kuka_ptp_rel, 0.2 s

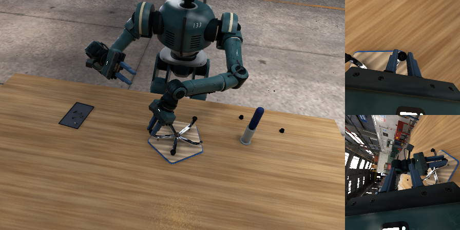R joints 36 36 -5 111 -89 62 36, 519 -158 270, 52 85 -11, 36 -34 -87, 32. L joints 80 9 -76 67 -107 68 7, 603 -58 76, 31 -38 -87, -77 -64 1, 22. Torso joints 256. Base. Camera 1185 67 808, -68 -5 -73, -15 99 6

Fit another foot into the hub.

R: PTP_REL {A1 0.00, A2 -0.02, A3 -0.01, A4 -0.06, A5 0.01, A6 0.00, A7 -0.05}
L: PTP_REL {A1 -0.37, A2 -0.11, A3 -0.17, A4 -0.43, A5 -0.13, A6 -0.44, A7 -0.31}
L: GRIP(19.3)
